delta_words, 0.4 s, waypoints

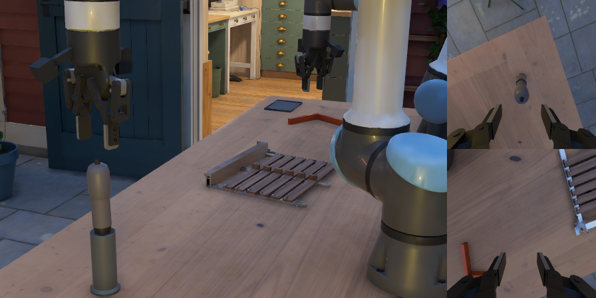R 258 342 1757, 0 100 -1, -79 -1 -62, 50. L -184 251 898, -1 100 -2, -71 1 70, 62. Camera 513, 0 29 96, 100 -1 0

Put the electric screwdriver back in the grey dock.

R right 0 L right 1 up 10 tipaway 0
